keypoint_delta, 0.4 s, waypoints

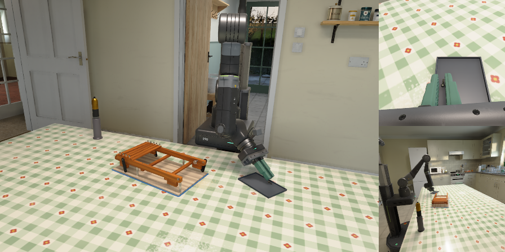R 303 473 885, 52 59 -62, -77 0 -64, 10. Base. Camera 504, 1 31 95, 100 -3 0

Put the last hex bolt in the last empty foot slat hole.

R501507511490499490487499493 B500500500
